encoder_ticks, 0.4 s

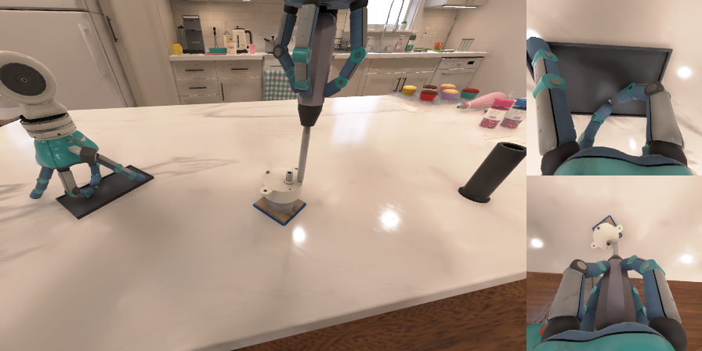R joints 92 42 -72 104 -83 89 26, 421 -90 216, 0 1 -100, -58 -82 -1, 25, tips 0 -17 122, 20 0 122, 0 21 122, -19 0 122. L joints 75 57 -95 83 -88 60 -127, 507 325 4, 0 0 -100, -98 -21 0, 14, tips 0 14 111, 94 0 110, 0 -14 111, -93 0 111. Torso joints 412. Base. Head -5 35. Camera 165 -7 261, 82 -7 -58, -8 -100 0
3089,2524,1227,3229,1101,3066,2342,25,0,-17,122,20,0,122,0,21,122,-19,0,122,2899,2692,965,2987,1048,2736,600,14,0,14,111,94,0,110,0,-14,111,-93,0,111,412,0,0,2048,1993,2447

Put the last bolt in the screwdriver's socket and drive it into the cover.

3090,2524,1227,3228,1102,3067,2341,10,0,11,102,-21,0,87,0,-19,89,21,0,88,2895,2685,963,2980,1044,2734,601,15,0,15,111,97,0,106,0,-14,111,-96,0,108,412,0,0,2048,1994,2447
